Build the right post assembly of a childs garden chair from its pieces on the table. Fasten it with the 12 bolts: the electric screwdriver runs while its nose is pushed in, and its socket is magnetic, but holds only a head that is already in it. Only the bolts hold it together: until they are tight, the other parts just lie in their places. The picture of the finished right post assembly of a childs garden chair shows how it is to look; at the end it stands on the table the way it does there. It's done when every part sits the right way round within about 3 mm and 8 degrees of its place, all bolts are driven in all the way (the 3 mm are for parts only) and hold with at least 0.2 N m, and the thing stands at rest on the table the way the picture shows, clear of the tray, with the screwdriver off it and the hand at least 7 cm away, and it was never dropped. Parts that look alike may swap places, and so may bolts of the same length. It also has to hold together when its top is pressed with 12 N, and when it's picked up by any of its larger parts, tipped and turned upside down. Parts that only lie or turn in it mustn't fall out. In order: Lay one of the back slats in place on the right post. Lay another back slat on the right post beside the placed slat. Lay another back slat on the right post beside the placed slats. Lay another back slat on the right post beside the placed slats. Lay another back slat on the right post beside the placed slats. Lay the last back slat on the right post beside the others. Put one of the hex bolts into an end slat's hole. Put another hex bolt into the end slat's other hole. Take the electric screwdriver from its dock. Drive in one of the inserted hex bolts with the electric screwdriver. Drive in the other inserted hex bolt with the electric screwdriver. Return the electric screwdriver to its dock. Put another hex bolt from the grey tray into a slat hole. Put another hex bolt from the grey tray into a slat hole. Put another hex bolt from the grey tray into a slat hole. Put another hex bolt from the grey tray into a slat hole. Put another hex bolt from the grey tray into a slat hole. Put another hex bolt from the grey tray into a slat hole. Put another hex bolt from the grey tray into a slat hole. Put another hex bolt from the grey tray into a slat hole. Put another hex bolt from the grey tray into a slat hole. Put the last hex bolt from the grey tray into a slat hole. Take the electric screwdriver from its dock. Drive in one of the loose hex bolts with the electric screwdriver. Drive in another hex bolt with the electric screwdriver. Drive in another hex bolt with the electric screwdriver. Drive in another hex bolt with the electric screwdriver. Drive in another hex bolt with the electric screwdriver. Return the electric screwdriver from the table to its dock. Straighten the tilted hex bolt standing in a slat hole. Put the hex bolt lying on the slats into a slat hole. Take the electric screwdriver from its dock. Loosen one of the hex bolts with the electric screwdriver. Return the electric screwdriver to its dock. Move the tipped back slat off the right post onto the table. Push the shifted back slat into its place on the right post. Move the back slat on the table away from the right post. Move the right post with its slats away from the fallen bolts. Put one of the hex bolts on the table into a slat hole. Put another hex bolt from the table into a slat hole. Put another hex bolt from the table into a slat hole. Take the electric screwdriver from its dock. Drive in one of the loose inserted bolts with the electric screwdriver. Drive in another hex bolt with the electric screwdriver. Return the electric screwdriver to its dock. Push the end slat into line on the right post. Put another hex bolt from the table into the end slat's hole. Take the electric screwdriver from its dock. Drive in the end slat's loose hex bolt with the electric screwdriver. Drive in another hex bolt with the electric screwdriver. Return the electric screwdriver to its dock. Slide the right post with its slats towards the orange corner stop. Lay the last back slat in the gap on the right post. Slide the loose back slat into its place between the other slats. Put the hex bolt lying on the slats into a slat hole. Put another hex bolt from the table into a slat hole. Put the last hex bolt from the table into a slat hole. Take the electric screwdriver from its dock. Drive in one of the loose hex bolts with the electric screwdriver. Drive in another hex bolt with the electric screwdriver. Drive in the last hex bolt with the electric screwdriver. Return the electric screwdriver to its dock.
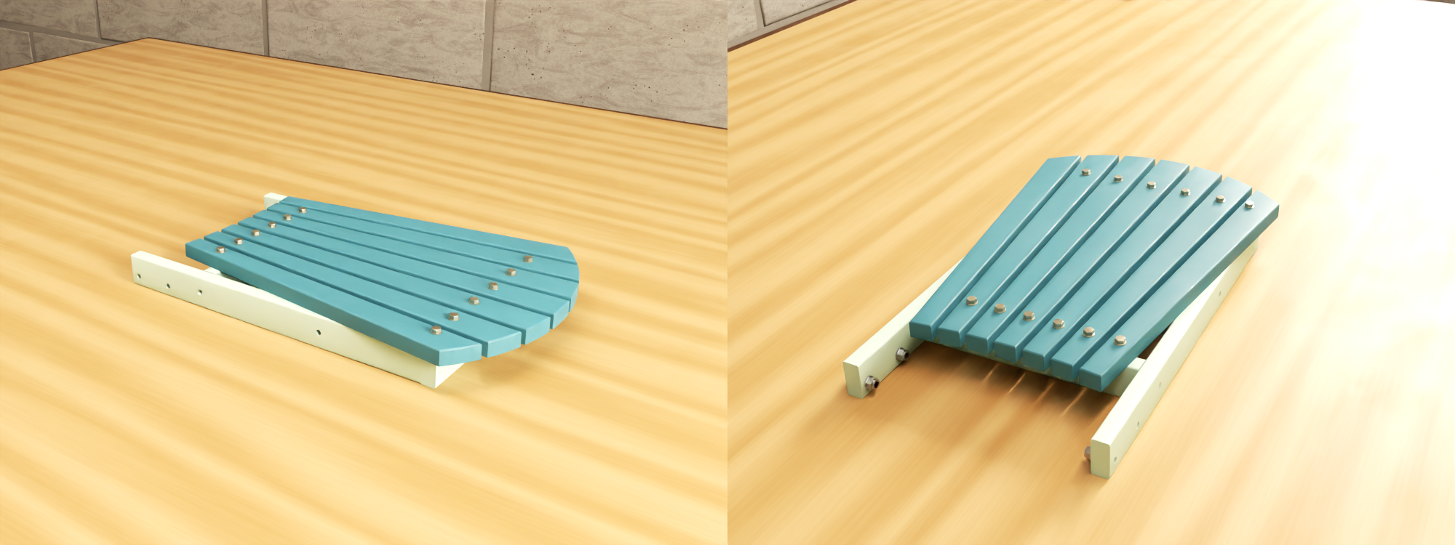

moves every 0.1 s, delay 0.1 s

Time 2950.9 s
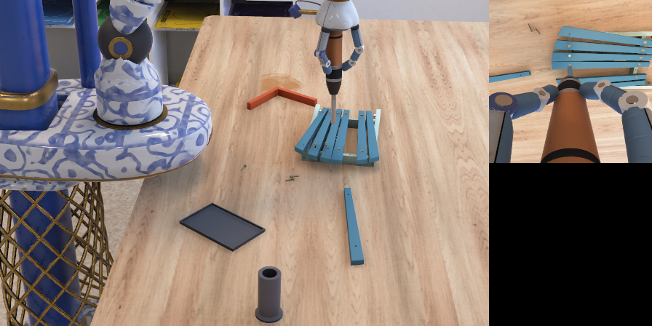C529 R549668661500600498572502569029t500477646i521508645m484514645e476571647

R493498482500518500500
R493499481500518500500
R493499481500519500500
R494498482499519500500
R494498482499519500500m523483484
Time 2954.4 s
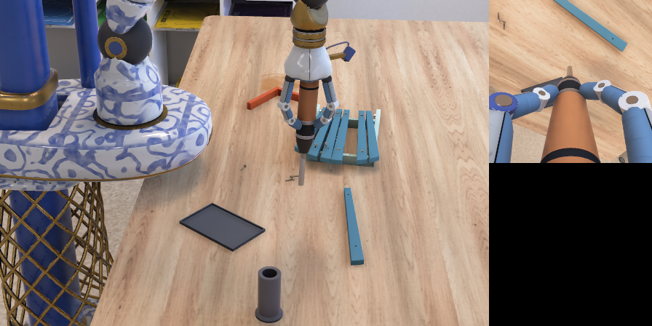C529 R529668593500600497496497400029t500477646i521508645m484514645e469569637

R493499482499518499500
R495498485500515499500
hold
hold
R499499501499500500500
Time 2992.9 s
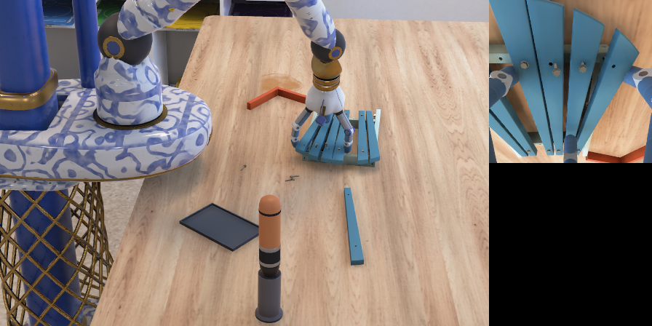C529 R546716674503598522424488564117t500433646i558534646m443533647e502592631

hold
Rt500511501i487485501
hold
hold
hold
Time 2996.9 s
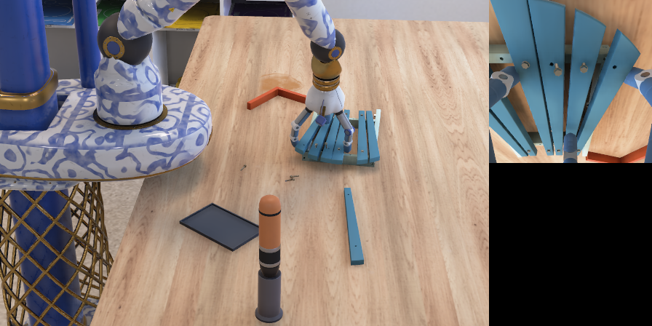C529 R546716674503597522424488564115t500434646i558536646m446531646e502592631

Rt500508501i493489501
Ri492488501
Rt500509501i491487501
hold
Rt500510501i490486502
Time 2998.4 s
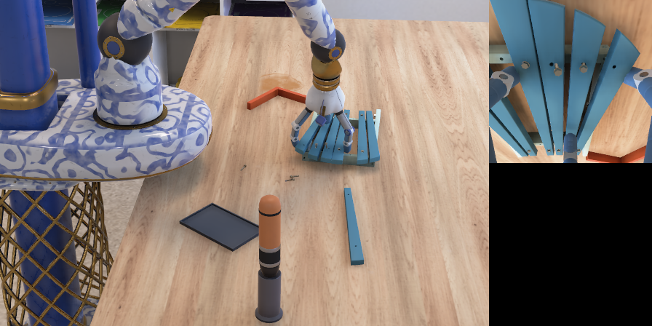C529 R546716674503598522424488564114t500434646i557535646m446531646e502592631

Rt500510501i491487501m501500500
R500500499t500508501i492492502m506497501
Rt500512501i487490502m513493501
Rt500517501i480486501m518489500
Rt500517501i480484501m515491499
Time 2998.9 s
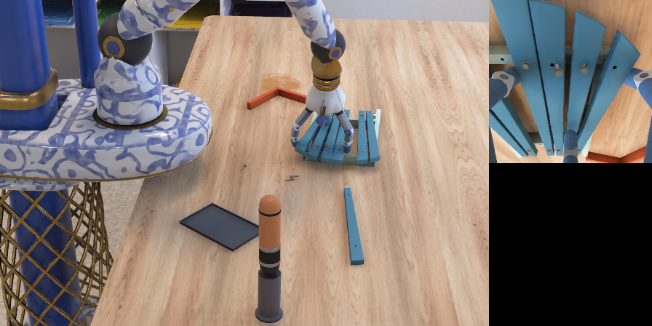C529 R546716674503598522424488564105t500435647i556537646m457525647e502592631

Rt500516500i482484501m508495499
Rt500505500i496493500m485509500
Ri495492500m483510500
Rt500506500i494490500
Rt500508500i493489500
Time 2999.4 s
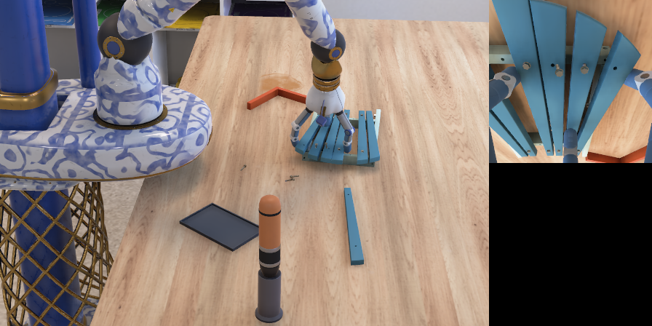C529 R546716674503598522424488564111t500434646i557537646m450529647e502592631

Rt500509500i492488501
Rt500510500i491487501
Rt500511501i490486501
Rt500512501i489484501
Rt500513501i488483501
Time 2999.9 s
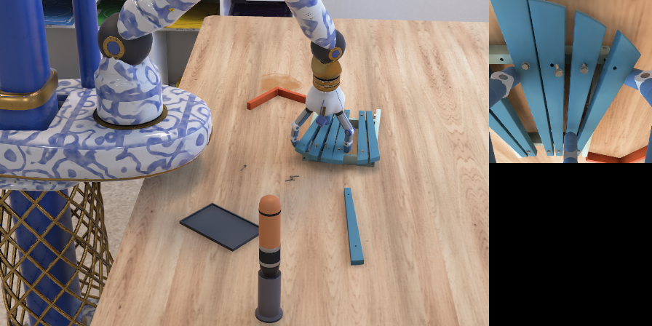C529 R546716674503598522424488564112t500435646i557536645m448530646e502593631

Rt500514501i487482501
Rt500515501i487481501
Rt500516501i486480501
Rt500517501i485479501
Rt500518501i484478501
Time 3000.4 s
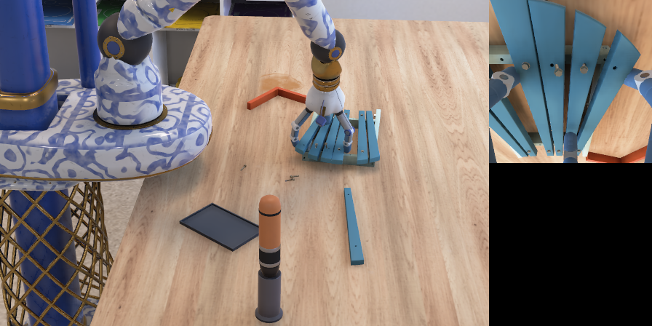C529 R546716674503598522424488564112t500435646i557536645m448530646e502592631

Rt500519500i484477500
Rt500520500i483476500
Ri482475500
Rt500521500i481474500
Rt500522500i480473499
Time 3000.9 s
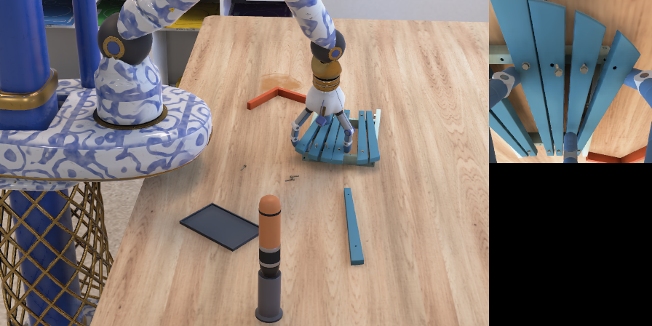C529 R546716674503598522424488564112t500435646i556536646m448530646e502592631

Rt500523500i480472499
Rt500524500i479471499
Ri478470498
Rt500516501i487479501m502499500
Rt500510501i491489502m505497501
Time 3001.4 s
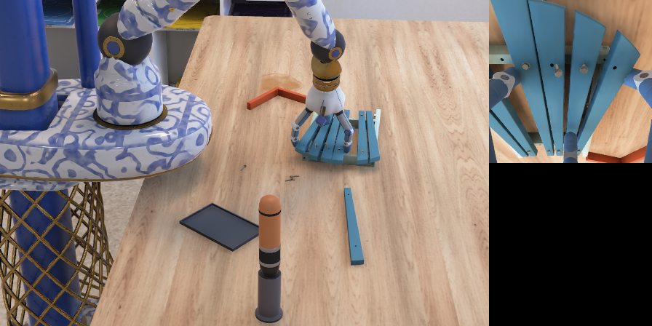C529 R546716674503598522424488564112t500435646i556536646m448530646e502592631

R499499499t500512501i487489502m511493501
Rt500517500i481485501m517490499
Rt500519500i479484500m516491498
Rt500518500i480483500
Rt500506500i494493500m486508500
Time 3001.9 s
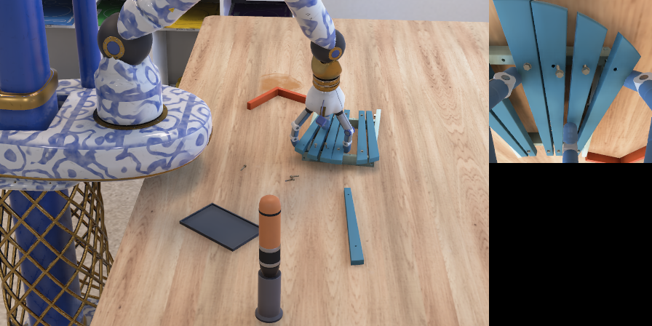C529 R546716673503598522424488563097t500436646i555538646m466520646e501592631

Rt500507500i493491500m483510501
Rt500509501i492490501
Rt500510501i490488501
Rt500512501i489487501
Rt500513500i488485501
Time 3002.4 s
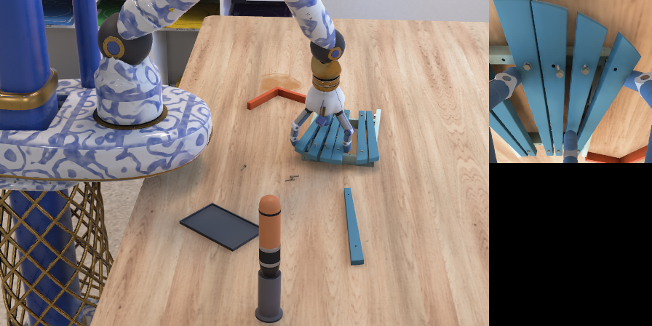C529 R546716673503597522424488564110t500436646i555538645m450529647e501592631

Rt500514500i487484501
Rt500515500i486483501
Rt500516500i485481500
Rt500517500i484480500
Rt500518500i483478500
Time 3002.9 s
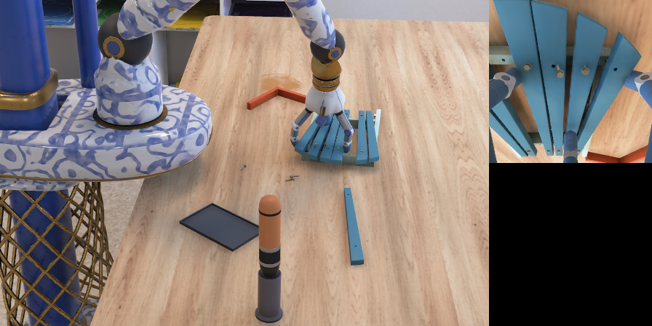C529 R546716673503597522424488564109t500436646i555538645m450529646e501592631

Rt500519500i482477500
Rt500521499i481476499
Rt500522499i480475499
Rt500523499i479473499
Rt500524499i478472498
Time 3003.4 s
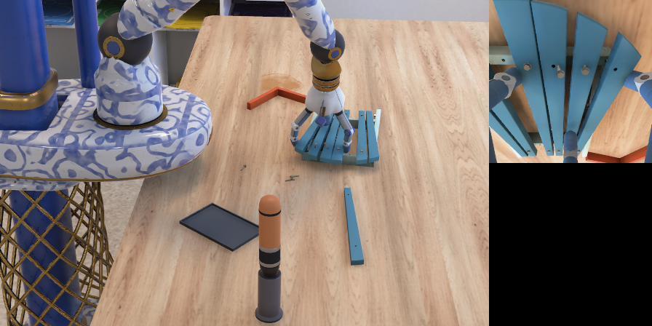C529 R546716673503597522424488564109t500436646i555538645m450529646e501592631

Rt500525499i477471498
Rt500526499i476469498
Rt500527498i475468497
Rt500528498i474467496
Ri473466496
Rt500516501i488479501m501500500
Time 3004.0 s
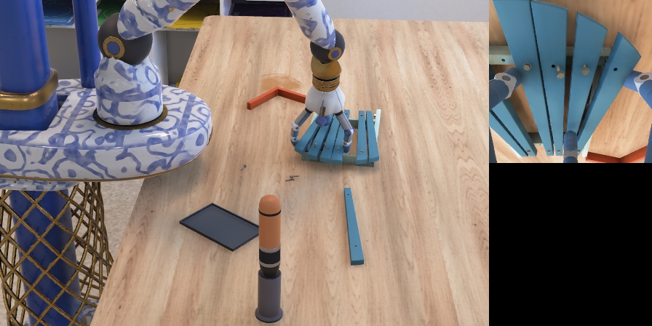C529 R546716673503597522424488564106t500438646i553535646m450529646e501592631

Rt500508500i495492501m506496500
R500499499t500511500i491491501m512493500
Rt500516500i484488500m518489499
Rt500516500i483486500
Rt500505500i497494500m491505500
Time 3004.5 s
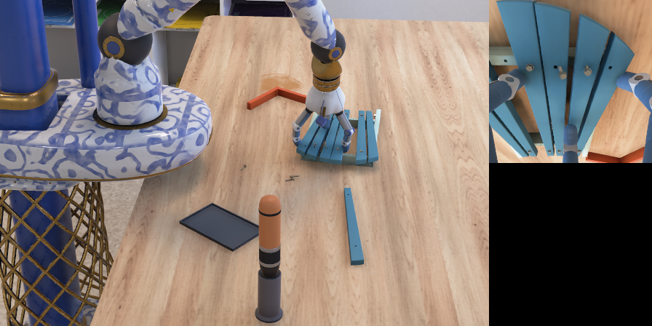C529 R546716673503597522424488564090t500440647i550534646m466519646e501592631

Rt500506500i497493500
R499499500500500500500t500507500i496492500
Rt500508500i495491500
Rt500509500i494489500
Rt500510500i494488500
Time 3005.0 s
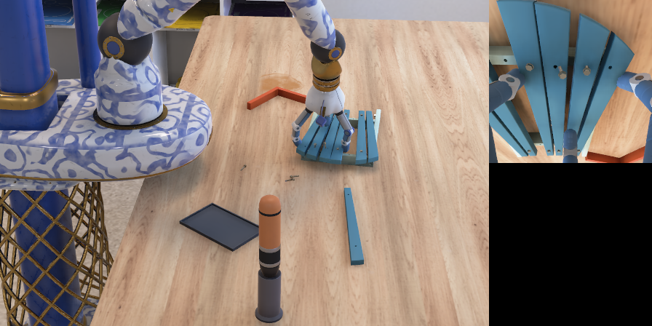C529 R546716673503597522424488563102t500439646i551534646m453527646e501592630

Rt500511500i493487500
Rt500513500i493486500
Ri492485500
Rt500514500i491484500
Rt500515500i491483500
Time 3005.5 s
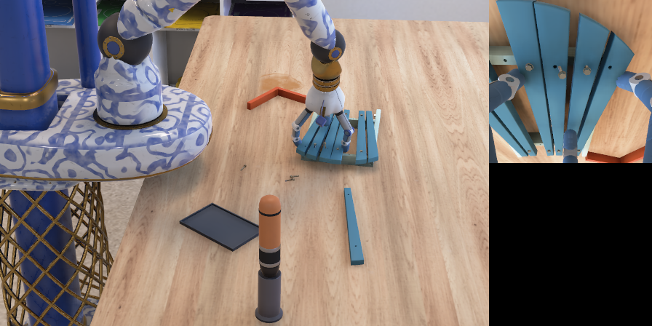C529 R546716673503597522424488564102t500439646i551533646m452527646e501592630

Rt500516499i490482499
Rt500517499i490481499
Rt500518499i489480499
Rt500519499i489479499
Rt500520499i488478499
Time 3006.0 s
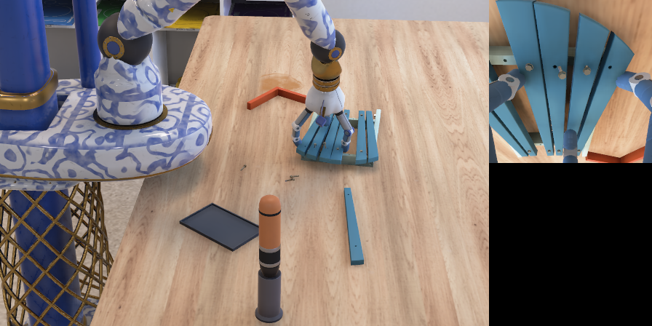C529 R546716673503597522424488564101t500440646i551533646m452527646e501592630

Rt500521499i488477499
Rt500522499i487476498
Rt500523499i487475498
Ri486474498
Rt500524498i485473498
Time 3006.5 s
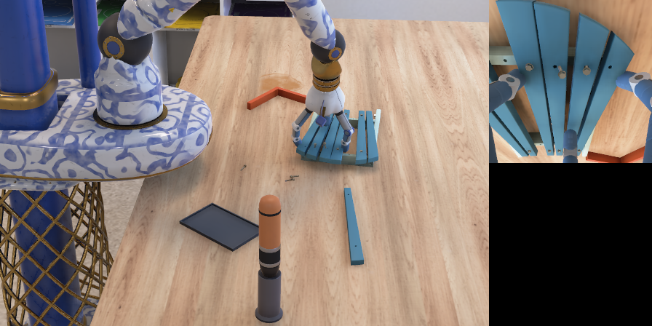C529 R546716673503597522424488564101t500440646i551533646m452527646e501592631

Rt500525498i485472497
Rt500526498i484471497
Rt500527498i484470497
Ri483469496
Rt500528497
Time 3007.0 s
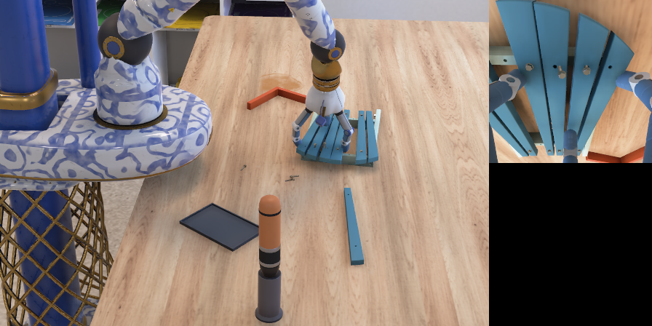C529 R546716673503597522424488564101t500440647i551533646m452527646e501592631

Rt500529497i482468496
Rt500530496i481467495
Rt500531496i481466495
Ri480465495
Rt500531496
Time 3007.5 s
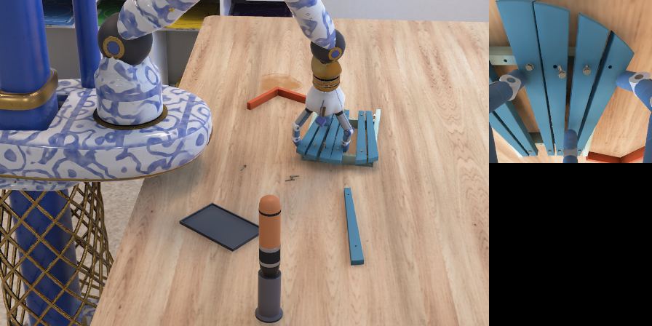C529 R546716673503597522424488564101t500441646i552533646m452527646e501592631

Rt500528497i480467496
Ri482472496
Rt500528497i481471496
hold
Ri480470495
